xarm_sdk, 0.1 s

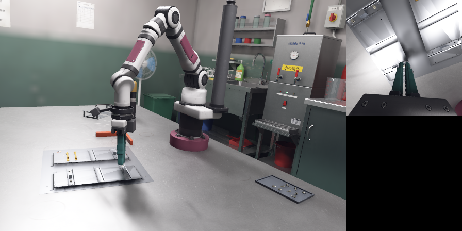R 377 134 37, -3 3 -100, -65 -76 0, 4. Camera 711 862 376, -57 -79 -22, -82 56 10
arm.set_servo_cartesian([376.9, 134.2, 37.0, -179.9, 2.4, -40.4])
arm.set_gripper_position(48)

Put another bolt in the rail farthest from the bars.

arm.set_servo_cartesian([377.3, 134.0, 33.1, -179.8, 2.4, -40.4])
arm.set_gripper_position(0)
